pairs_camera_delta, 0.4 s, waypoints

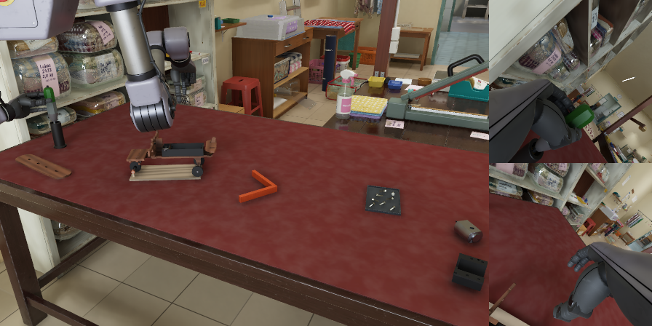R -217 -230 1399, 1 90 43, -5 -43 90, 74, tips 15 2 124, 25 91 126, 5 92 125, -11 40 66, -27 38 59. L -728 -240 1536, 92 -16 35, 38 44 -81, 27, tips 15 -24 124, 22 -66 125, 5 -67 125, -12 -66 122, -31 -62 109. Base. Camera 1391, -1 -90 -43

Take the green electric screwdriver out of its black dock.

R: position x=+0 y=+0 z=+0 grip=+1 thumb thumb_x=+0 thumb_y=+0 thumb_z=+0 index index_x=+0 index_y=+0 index_z=+0 middle middle_x=+0 middle_y=+0 middle_z=+0 ring ring_x=+0 ring_y=+0 ring_z=+0 little little_x=+0 little_y=+0 little_z=+0 | L: position x=-2 y=-68 z=-32 rotation rx=+0.2 ry=+0.0 rz=-0.1 grip=-15 thumb thumb_x=+4 thumb_y=-34 thumb_z=-13 index index_x=-2 index_y=+20 index_z=-7 middle middle_x=+0 middle_y=+8 middle_z=-3 ring ring_x=+0 ring_y=+5 ring_z=-1 little little_x=+0 little_y=+0 little_z=+0 | base forward=+0 left=+0 turn_left=+0.0
